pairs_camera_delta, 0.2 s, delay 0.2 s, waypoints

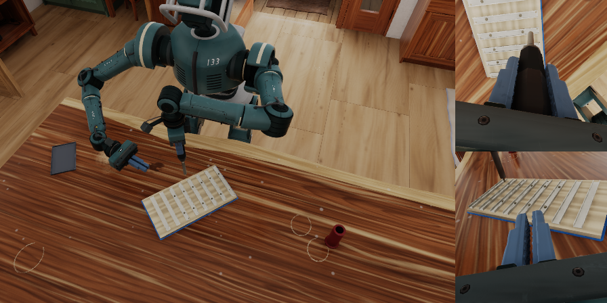R -307 59 1201, 87 47 -15, -47 70 -54, 5. L -158 -15 1057, 0 61 79, -20 -77 60, 28. Base. Camera 1072, -1 -61 -80

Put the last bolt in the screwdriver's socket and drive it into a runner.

R: position x=+0 y=+0 z=+0 rotation rx=-0.1 ry=+0.0 rz=+0.0 grip=+2 | L: position x=+90 y=+20 z=+9 rotation rx=+0.4 ry=+0.0 rz=-0.1 grip=-28 | base forward=+0 left=+0 turn_left=+0.0
